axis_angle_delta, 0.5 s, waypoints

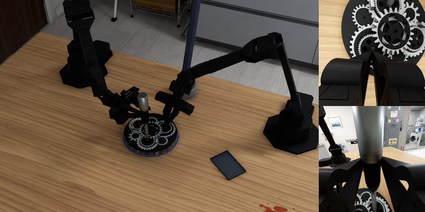R 350 -11 187, 15 99 2, 99 -15 -4, 29. L 241 24 43, 37 -16 -92, -5 -99 16, 0. Camera 1323 502 1231, -66 -31 -68, -41 91 -1

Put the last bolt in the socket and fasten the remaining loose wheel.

right position: 0.0 0.0 0.0; rotation: -0.77 -0.37 0.52 0.1; gripper: 1.8
left position: 0.0 0.0 0.0; rotation: 0.76 -0.31 -0.57 0.1; gripper: 0.0
